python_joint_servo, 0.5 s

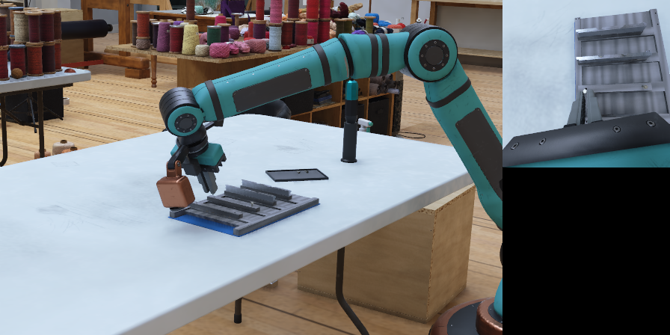R joints -44 29 79 -23 92 -49, 688 492 54, 3 -51 -86, -99 -11 3, 6. Base. Camera -409 1958 572, 54 -80 -25, -83 -56 2
arm.servo_j([-0.776, 0.503, 1.386, -0.398, 1.605, -0.859])
arm.gripper.move(0.006)
base.move(0.000, 0.000, 0.000)

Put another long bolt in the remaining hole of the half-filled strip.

arm.servo_j([-0.772, 0.498, 1.405, -0.399, 1.592, -0.858])
arm.gripper.move(0.000)
